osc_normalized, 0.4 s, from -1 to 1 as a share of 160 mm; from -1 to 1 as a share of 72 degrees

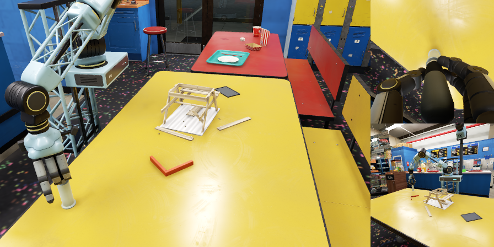R 211 -669 137, 2 6 -100, 58 -81 -4, 25, tips 0 -21 174, 30 19 177, 0 27 178, -30 95 176. Base. Camera 729 -1325 729, -13 86 -49, 99 14 -1

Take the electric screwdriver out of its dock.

[0.005, 0.000, 0.131, 0.000, 0.000, 0.000, 0.86, 0.000, 0.000, 0.000, 0.000, 0.000, 0.000, 0.000, 0.000, 0.000, 0.000, 0.000, 0.000, 0.000, 0.000, 0.000]
